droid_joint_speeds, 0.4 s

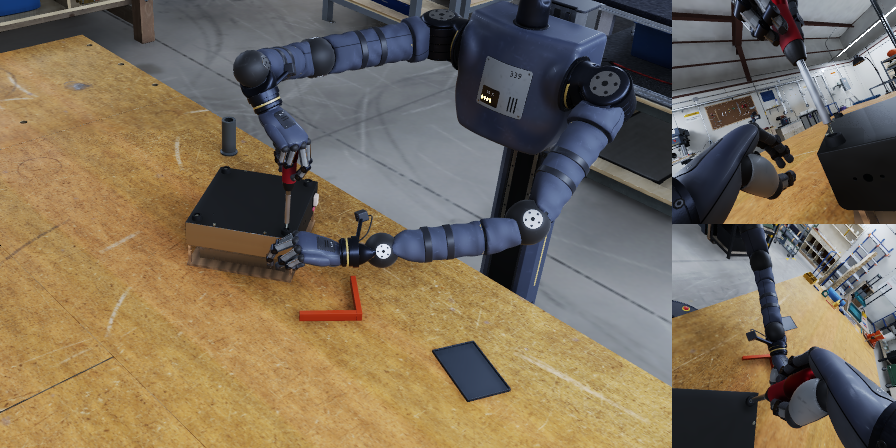R joints 84 27 -62 53 102 -95 -68, 632 -171 272, 1 -6 -100, -11 99 -6, 22, tips 15 29 124, 23 65 125, 6 66 125, -10 43 56, -22 42 51. L joints 49 4 -61 52 11 4 46, 704 -127 98, 44 -62 -65, -62 32 -72, 9, tips 15 -35 124, 23 -59 125, 6 -59 125, -10 -40 66, -21 -39 59. Torso joints 675. Base. Camera 1729 898 1152, -64 -54 -55, -68 73 6

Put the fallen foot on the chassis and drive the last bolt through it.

[-0.02, 0.01, 0.00, 0.02, -0.01, 0.02, 0.00, 0.93, 0.000, 0.000, 0.000, 0.000, 0.000, 0.000, 0.000, 0.000, 0.000, 0.000, 0.000, 0.000, 0.000, 0.000, 0.000, 0.00, 0.00, 0.00, 0.00, 0.00, 0.00, 0.00, 0.90, 0.000, 0.000, 0.000, 0.000, 0.000, 0.000, 0.000, 0.000, 0.000, 0.000, 0.000, 0.000, 0.000, 0.000, 0.000, 0.000, 0.000, 0.000, 0.000]
